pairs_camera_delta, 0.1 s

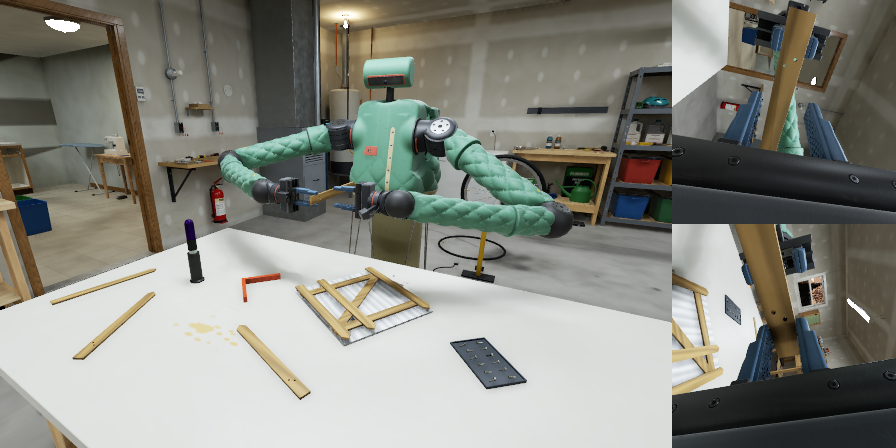R -72 -82 1046, 87 16 -47, 1 -95 -31, 26. L 7 -88 1063, -87 -15 47, 0 -95 -31, 46. Base. Camera 539, 0 -95 -31

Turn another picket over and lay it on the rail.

R: position x=+5 y=+0 z=-2 rotation rx=-0.4 ry=+0.1 rz=-0.4 grip=-26 | L: position x=+0 y=+0 z=+0 | base forward=+0 left=+0 turn_left=+0.0
